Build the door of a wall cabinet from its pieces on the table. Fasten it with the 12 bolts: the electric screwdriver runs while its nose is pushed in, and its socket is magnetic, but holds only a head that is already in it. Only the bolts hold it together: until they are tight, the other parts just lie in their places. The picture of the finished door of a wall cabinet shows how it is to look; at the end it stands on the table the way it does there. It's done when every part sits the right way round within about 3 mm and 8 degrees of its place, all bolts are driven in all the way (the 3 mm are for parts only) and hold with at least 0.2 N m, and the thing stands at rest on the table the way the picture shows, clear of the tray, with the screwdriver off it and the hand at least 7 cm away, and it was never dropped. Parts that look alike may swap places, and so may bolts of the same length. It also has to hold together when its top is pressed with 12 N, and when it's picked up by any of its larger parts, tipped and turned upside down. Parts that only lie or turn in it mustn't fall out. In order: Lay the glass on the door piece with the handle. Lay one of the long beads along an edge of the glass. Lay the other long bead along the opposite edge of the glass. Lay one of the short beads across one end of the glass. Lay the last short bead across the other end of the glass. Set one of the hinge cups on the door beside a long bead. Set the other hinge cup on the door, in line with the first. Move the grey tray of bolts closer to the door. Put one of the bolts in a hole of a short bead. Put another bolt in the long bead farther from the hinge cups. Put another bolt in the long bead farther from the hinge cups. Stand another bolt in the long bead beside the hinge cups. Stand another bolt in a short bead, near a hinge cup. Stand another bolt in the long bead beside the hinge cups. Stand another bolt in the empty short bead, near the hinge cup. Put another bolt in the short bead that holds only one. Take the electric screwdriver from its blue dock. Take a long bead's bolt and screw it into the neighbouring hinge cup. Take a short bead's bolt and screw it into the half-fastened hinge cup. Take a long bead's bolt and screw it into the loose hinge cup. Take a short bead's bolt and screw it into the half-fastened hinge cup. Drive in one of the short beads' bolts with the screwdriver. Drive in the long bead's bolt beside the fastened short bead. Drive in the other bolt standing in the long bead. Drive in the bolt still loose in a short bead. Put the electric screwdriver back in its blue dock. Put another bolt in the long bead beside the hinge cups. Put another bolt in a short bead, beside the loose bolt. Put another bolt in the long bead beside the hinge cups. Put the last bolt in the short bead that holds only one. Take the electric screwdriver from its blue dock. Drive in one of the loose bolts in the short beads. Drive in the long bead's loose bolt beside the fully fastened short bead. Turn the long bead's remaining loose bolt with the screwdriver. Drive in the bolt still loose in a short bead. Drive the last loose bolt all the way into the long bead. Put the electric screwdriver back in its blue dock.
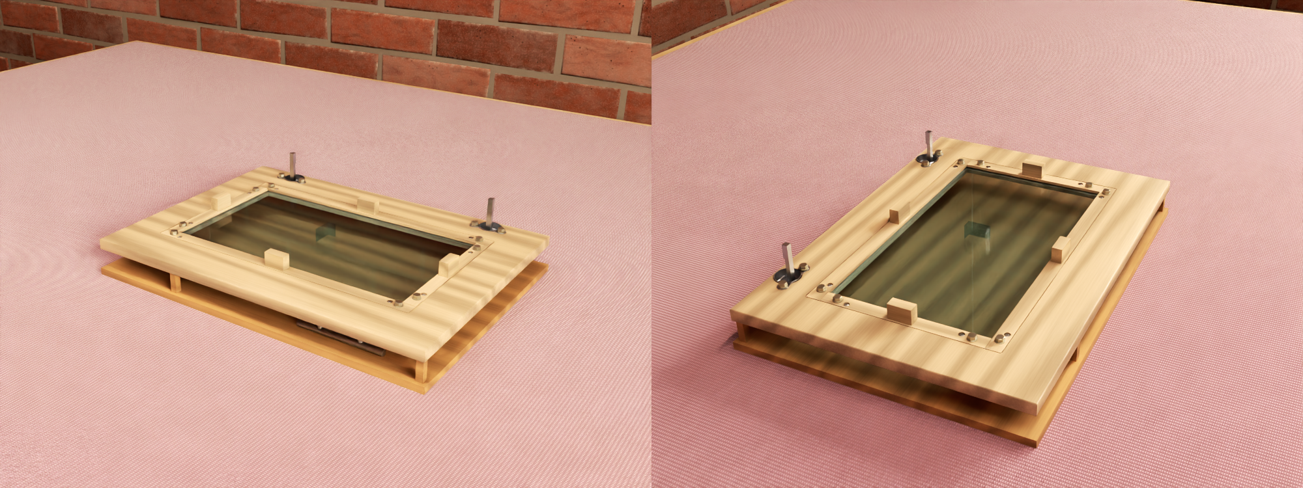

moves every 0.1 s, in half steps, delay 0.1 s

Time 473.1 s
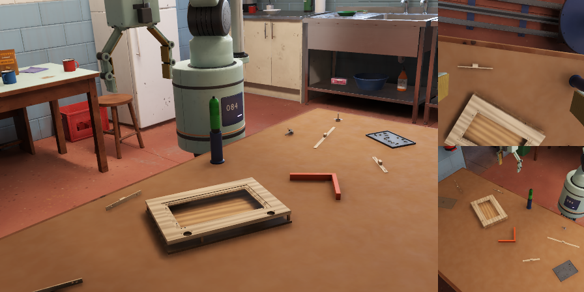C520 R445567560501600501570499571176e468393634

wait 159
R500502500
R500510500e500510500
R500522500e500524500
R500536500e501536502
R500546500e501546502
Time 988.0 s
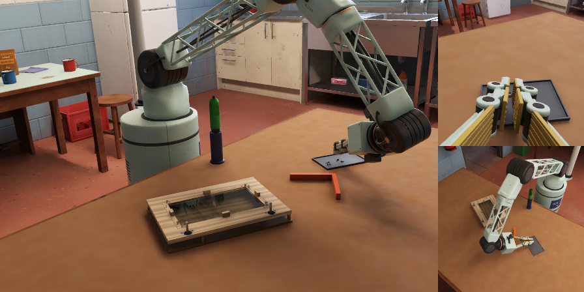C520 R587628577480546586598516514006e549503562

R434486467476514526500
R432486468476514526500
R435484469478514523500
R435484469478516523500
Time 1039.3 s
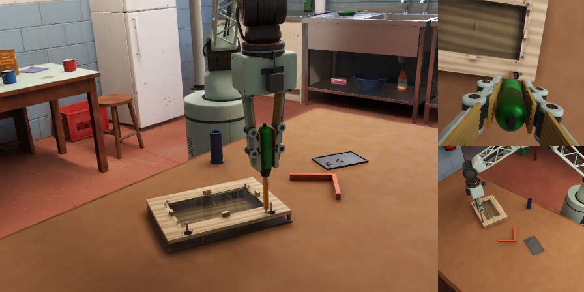C520 R523598492501600502593499536031e513468600

R496498501
R497498505
R498498507
R501500504
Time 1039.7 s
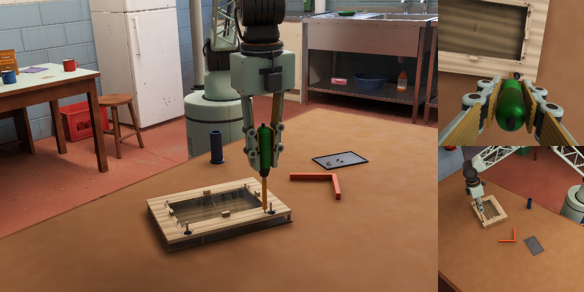C520 R522598493501600502593499536031e512468601

R504502499
R504502499
R502502499
hold
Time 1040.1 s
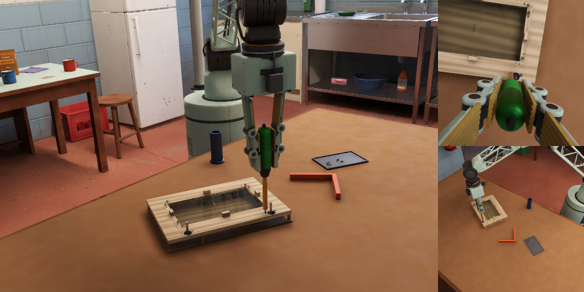C520 R522598493500600502593499536031e513468600

hold
hold
hold
hold
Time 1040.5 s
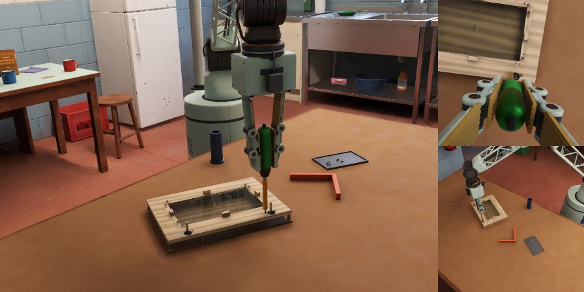C520 R522598493500600502593499536031e513468600

R500500500
R499496498
R499486498
R499474498
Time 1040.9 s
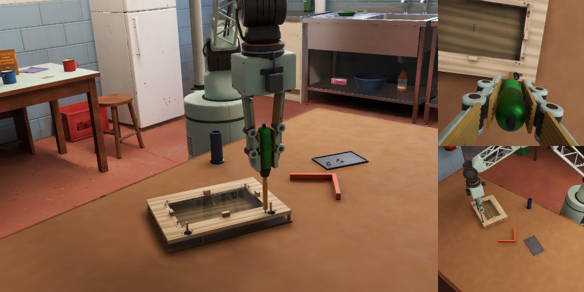C520 R522597493501600502593499536031e513468601

R503468495
R505470488
R506486484
R502510487
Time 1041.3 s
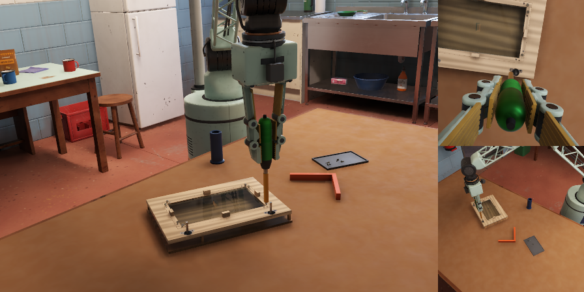C520 R523592491501600502593499536031e513467601

R500522492
R499512498
hold
hold
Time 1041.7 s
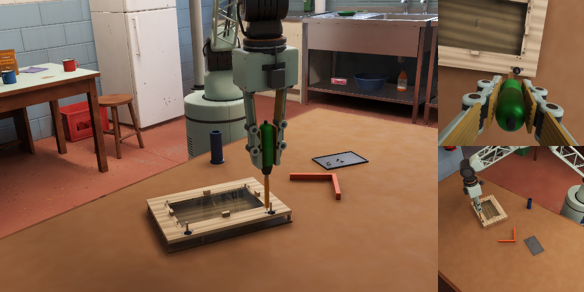C520 R523595490501600503593498536031e513470599

hold
hold
hold
hold
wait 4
